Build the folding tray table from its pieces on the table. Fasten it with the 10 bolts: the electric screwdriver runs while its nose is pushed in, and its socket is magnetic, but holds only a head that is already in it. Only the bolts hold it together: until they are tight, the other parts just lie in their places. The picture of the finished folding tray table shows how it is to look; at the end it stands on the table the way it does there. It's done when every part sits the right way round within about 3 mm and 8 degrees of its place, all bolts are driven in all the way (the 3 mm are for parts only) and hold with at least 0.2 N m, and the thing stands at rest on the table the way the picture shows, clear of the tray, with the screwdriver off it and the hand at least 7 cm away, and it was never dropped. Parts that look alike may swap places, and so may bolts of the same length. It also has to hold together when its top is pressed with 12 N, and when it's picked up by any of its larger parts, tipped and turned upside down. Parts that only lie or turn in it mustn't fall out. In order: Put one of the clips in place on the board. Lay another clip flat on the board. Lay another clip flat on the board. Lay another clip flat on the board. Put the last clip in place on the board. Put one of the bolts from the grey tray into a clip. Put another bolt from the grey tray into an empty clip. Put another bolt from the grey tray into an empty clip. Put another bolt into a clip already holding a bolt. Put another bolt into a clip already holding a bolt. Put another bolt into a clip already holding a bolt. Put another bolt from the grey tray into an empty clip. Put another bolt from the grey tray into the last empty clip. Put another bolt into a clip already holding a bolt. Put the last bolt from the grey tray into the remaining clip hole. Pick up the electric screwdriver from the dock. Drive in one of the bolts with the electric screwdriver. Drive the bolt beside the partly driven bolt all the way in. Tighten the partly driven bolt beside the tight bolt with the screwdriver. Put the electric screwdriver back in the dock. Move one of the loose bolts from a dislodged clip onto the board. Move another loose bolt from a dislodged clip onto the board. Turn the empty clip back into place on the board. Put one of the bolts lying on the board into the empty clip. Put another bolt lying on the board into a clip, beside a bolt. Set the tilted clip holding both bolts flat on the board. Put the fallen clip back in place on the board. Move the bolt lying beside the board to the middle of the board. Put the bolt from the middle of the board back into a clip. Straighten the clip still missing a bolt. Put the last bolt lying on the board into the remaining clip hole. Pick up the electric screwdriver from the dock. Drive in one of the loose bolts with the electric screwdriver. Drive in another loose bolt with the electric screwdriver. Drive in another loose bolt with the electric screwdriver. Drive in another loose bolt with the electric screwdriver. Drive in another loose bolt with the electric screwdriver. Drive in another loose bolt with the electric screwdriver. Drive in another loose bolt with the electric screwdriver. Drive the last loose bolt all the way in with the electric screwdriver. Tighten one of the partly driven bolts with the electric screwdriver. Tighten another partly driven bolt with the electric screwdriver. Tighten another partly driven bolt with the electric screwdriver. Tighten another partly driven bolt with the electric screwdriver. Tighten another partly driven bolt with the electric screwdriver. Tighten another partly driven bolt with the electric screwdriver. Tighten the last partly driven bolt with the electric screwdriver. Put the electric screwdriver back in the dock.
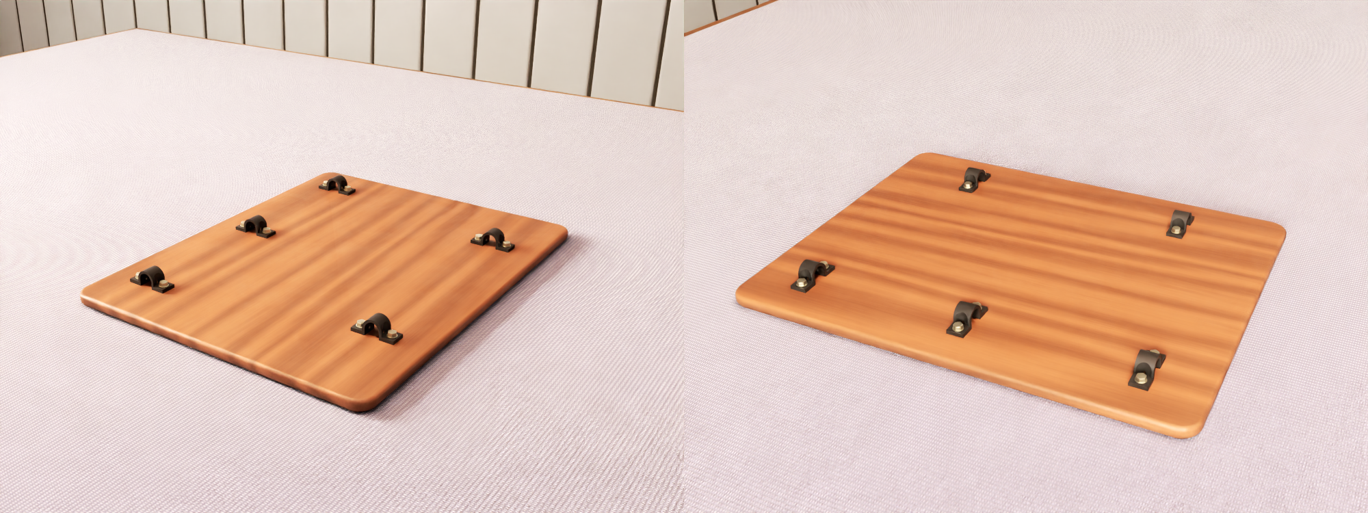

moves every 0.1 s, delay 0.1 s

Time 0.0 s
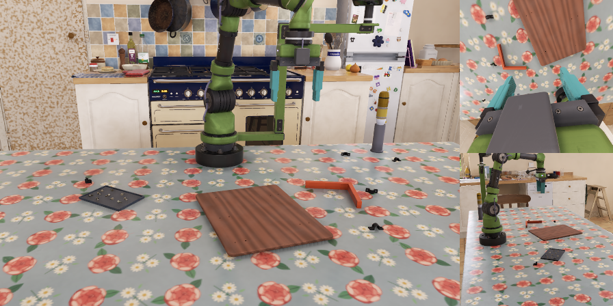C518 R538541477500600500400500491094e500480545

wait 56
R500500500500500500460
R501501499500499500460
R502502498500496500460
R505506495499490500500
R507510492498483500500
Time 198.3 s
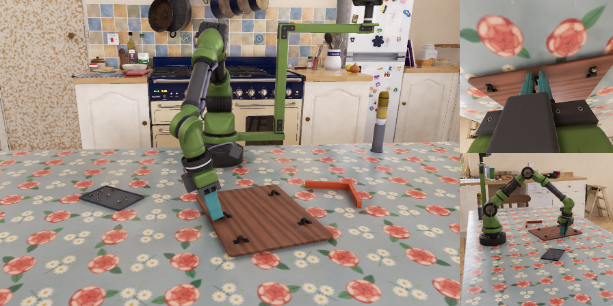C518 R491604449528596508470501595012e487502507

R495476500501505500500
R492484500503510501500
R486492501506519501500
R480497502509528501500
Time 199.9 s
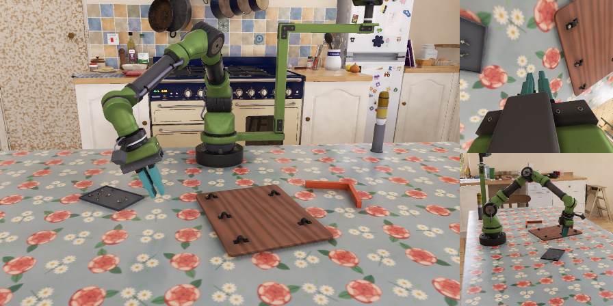C518 R454594457535594505594465495012e483506504

R473500513515542501500
R473500514515542500500
R474500515515542500500
R475500516515542500500
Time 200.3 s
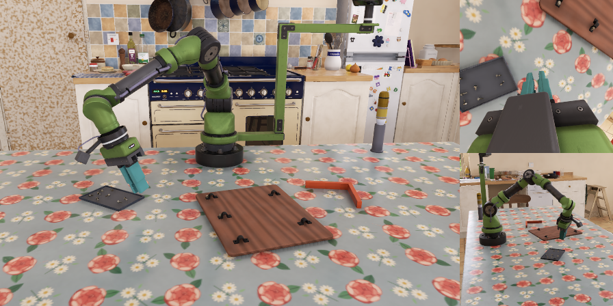C518 R441594464538593503565475428012e479511501

R477500516515540499500
R478500514514537499500
R482501512512530499500
R487503509509522499500
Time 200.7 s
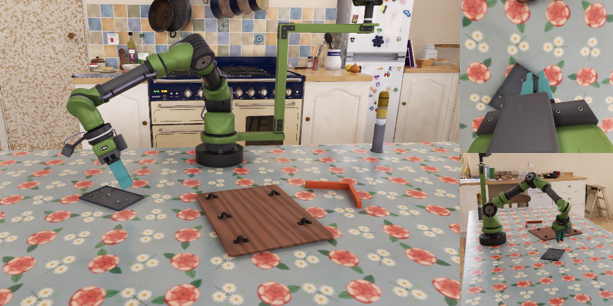C518 R431594471540592500515494401012e475515499

R492510505505513499500
R497519503502505500500
R499520501
R500515500500500500500
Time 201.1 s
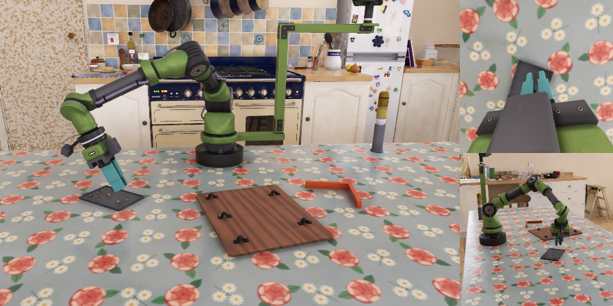C518 R429599473541591499498500400012e474518497

R500508500
hold
hold
hold
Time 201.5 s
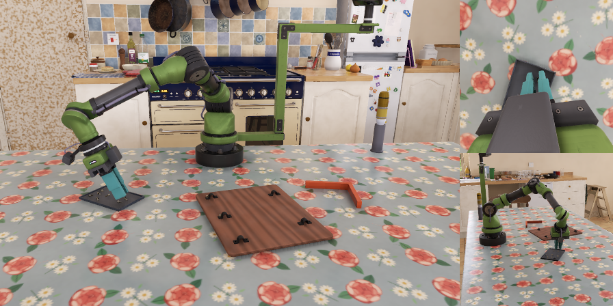C518 R429603473541591499498500400012e473521496

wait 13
R499501500500500497500
R499501500500500492500
R499501500500500488500
R499502500500500486500
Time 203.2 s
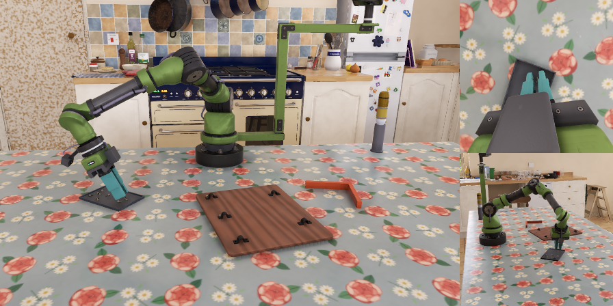C518 R428603473547588499499500400012e467523497

R499502500500500485500
R499502500500500485500
R499502500500500486500
R499502500500500486500
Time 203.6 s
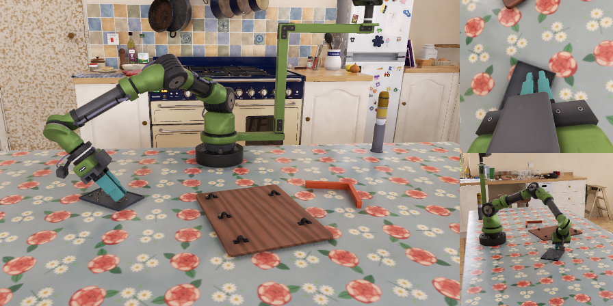C518 R428604473565576499499500400012e455528500

R499502500500500486500
R499501500500500488500
R499501500500500492500
R499501500500500495500
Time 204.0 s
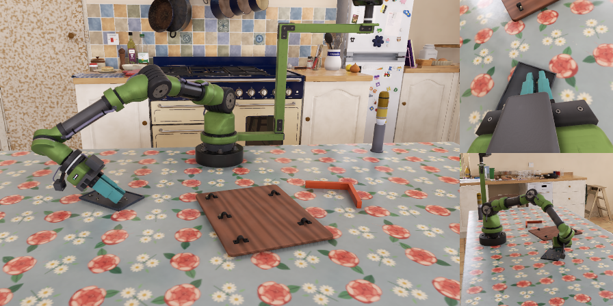C518 R428605473578562499499500400012e445535503

R500502500
R500503500
R500503500
R500502500
